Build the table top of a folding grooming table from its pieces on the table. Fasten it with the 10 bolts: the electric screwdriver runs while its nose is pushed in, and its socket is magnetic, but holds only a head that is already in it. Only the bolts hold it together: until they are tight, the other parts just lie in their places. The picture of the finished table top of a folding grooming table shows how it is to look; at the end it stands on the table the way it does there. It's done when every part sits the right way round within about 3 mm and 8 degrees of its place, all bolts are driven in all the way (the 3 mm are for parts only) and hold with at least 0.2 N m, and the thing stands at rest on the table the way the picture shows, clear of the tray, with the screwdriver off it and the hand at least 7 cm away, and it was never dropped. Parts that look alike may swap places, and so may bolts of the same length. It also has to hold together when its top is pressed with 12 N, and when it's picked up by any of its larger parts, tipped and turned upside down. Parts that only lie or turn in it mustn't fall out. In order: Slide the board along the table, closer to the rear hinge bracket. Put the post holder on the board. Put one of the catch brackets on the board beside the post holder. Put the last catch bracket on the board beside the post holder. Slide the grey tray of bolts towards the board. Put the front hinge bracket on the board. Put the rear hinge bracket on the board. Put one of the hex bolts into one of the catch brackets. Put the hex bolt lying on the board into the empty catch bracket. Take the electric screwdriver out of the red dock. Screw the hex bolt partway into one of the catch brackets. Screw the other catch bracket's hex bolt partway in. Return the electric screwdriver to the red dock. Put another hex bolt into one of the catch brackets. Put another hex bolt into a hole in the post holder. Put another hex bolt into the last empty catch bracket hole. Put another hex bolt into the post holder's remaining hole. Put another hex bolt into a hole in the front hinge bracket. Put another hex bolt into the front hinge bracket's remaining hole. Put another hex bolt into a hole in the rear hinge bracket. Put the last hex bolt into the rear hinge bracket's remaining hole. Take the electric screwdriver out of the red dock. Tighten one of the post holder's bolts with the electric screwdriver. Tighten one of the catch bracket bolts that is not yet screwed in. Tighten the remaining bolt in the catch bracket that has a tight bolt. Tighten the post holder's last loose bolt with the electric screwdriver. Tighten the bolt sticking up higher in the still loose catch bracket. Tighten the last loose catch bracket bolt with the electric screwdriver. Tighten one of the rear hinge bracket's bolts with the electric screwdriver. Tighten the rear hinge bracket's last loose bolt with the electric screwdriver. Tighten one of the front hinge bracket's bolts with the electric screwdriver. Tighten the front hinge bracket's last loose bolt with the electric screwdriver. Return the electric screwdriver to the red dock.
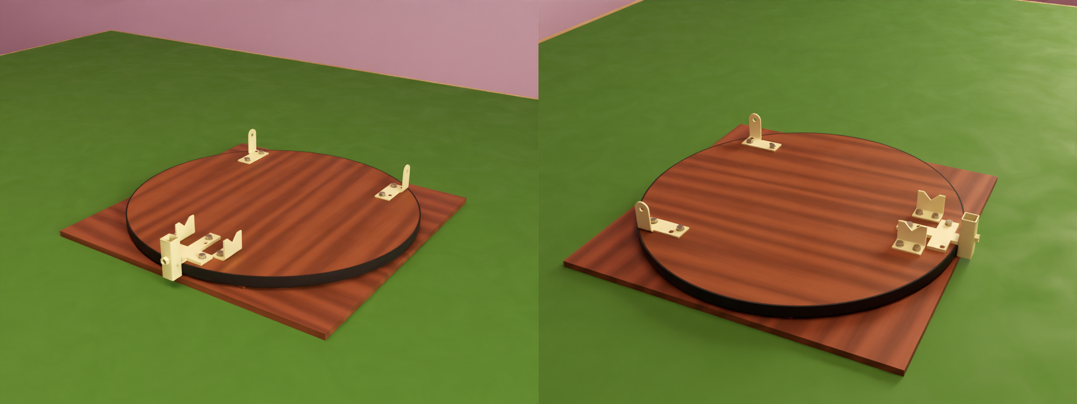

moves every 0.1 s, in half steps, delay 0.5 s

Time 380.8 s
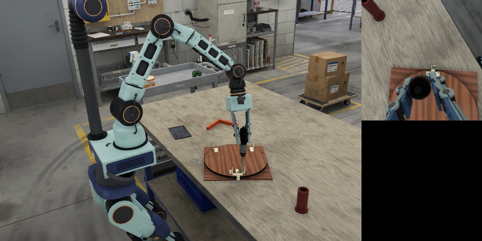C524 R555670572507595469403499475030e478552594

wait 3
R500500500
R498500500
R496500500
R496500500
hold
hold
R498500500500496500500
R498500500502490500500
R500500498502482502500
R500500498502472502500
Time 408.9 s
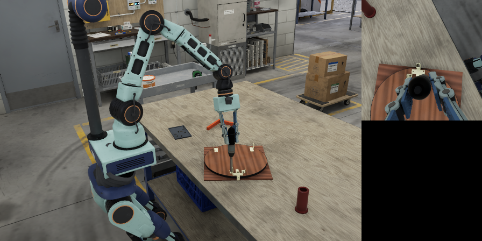C524 R543670573509595469405499468030e468547591

R502502498504518500500
R502502496506534500500
R502502496504538500500
R502502498502538500500
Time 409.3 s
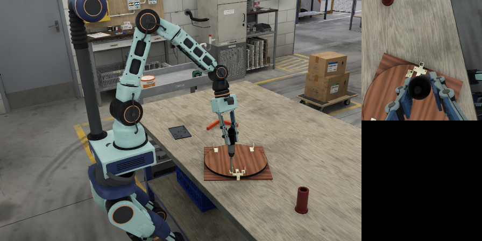C524 R543670573516595473417499445030e465545588

R502502500502538500500
R500502500502538498500
R500502502500536498500
R502502504498538500500
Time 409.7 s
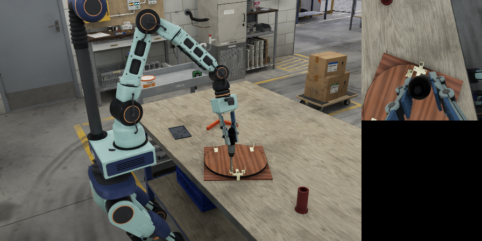C524 R543670573514595473413499451030e466546588

R502502504498538500500
R500502504498538498500
R500502504498536498500
R500500504498518498500
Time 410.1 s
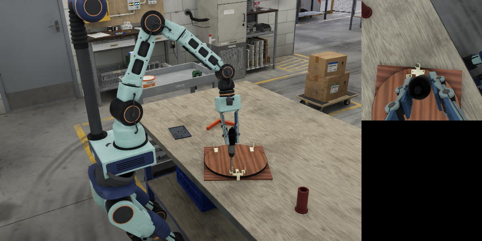C524 R543670572505596472403499477030e470548591

R500500502500492498500
R498500500502474498500
R500500500502466500500
R500500502500464500500
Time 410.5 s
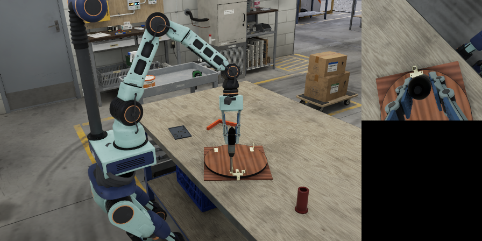C524 R543670573497595470400498505030e474551595

R500500502500466500500
R500500502500472500500
R500500502502482500500
R500500502502490500500
